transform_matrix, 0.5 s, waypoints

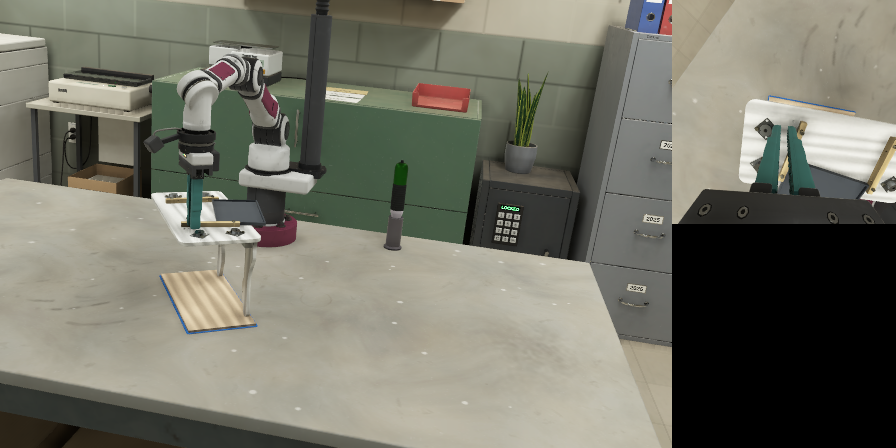R 534 5 211, -1 -1 -100, -77 -64 1, 9. Camera 1778 473 669, -94 -15 -32, -19 98 9
matrix: 0.636 -0.772 -0.007 0.534 -0.772 -0.636 -0.006 0.005 0.001 0.009 -1.000 0.211; gripper: 0.009

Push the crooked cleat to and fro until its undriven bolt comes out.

matrix: 0.266 -0.964 -0.007 0.534 -0.964 -0.266 -0.005 0.004 0.003 0.007 -1.000 0.224; gripper: 0.010
